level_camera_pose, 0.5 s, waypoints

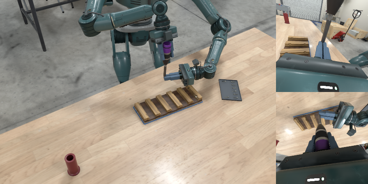R 132 720 969, 19 91 -36, 89 -1 47, 36. L 140 851 974, -99 8 -14, -14 1 99, 2. Base. Camera 949, 0 70 72, 100 -1 0
R533680492519591464589499547036 L535713494401508486486501599002 B500500500

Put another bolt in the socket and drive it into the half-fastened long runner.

R533679492519592464589500546000 L535712494401508486486501599005
